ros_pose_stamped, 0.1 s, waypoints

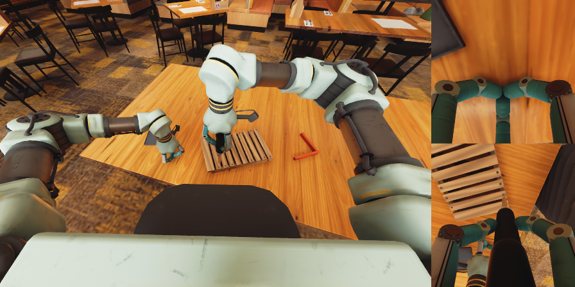R 386 -4 219, -1 0 -100, -87 50 0, 22, tips 0 -17 146, 20 13 146, -14 8 146. L 455 216 0, 0 1 -100, 17 -98 -1, 4, tips 0 9 132, 9 -5 131, -10 -6 132. Base. Camera 100 3 607, 58 1 -81, 2 -100 0
right_pose: {position: {x: 0.3856, y: -0.0045, z: 0.2190}, orientation: {x: 0.502, y: -0.865, z: -0.001, w: 0.003}}
right_gripper: {position: 0.0219}
right_thumb: {thumb_x: 0.0000, thumb_y: -0.0168, thumb_z: 0.1460}
right_index: {index_x: 0.0204, index_y: 0.0130, index_z: 0.1461}
right_middle: {middle_x: -0.0138, middle_y: 0.0078, middle_z: 0.1464}
left_pose: {position: {x: 0.4547, y: 0.2164, z: 0.0003}, orientation: {x: -0.996, y: -0.087, z: 0.001, w: 0.003}}
left_gripper: {position: 0.0044}
left_thumb: {thumb_x: 0.0000, thumb_y: 0.0094, thumb_z: 0.1324}
left_index: {index_x: 0.0085, index_y: -0.0054, index_z: 0.1315}
left_middle: {middle_x: -0.0096, middle_y: -0.0058, middle_z: 0.1321}
base: {forward: 0.0000, left: 0.0000, turn_left: 0.000}

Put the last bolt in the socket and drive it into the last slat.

right_pose: {position: {x: 0.3858, y: -0.0046, z: 0.2196}, orientation: {x: 0.503, y: -0.865, z: -0.002, w: 0.002}}
right_gripper: {position: 0.0076}
right_thumb: {thumb_x: 0.0020, thumb_y: 0.0011, thumb_z: 0.1363}
right_index: {index_x: -0.0066, index_y: -0.0030, index_z: 0.1281}
right_middle: {middle_x: 0.0091, middle_y: 0.0001, middle_z: 0.1324}
left_pose: {position: {x: 0.4548, y: 0.2166, z: 0.0004}, orientation: {x: -0.996, y: -0.086, z: 0.001, w: 0.003}}
left_gripper: {position: 0.0110}
left_thumb: {thumb_x: 0.0000, thumb_y: 0.0136, thumb_z: 0.1324}
left_index: {index_x: 0.0119, index_y: -0.0071, index_z: 0.1315}
left_middle: {middle_x: -0.0130, middle_y: -0.0074, middle_z: 0.1322}
base: {forward: -0.0001, left: -0.0002, turn_left: 0.000}
